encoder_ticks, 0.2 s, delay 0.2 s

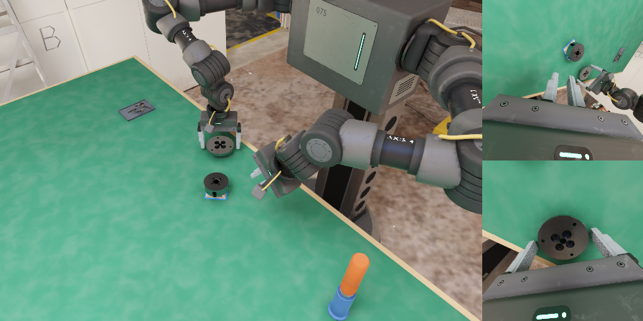R joints 91 25 -117 124 -67 -13 -44, 393 -182 27, 0 0 -100, 77 -64 0, 104. L joints 96 41 -100 114 -49 11 -13, 487 115 178, 0 -57 -82, 0 -82 57, 18. Torso joints 689. Base. Camera 885 548 827, -44 -56 -71, -78 62 0
3080,2331,722,3455,1280,1896,1546,104,3141,2512,915,3346,1489,2177,1900,18,689,0,0,2048

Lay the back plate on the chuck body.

3066,2329,719,3444,1285,1883,1537,104,3140,2512,915,3346,1489,2176,1900,18,689,0,0,2048
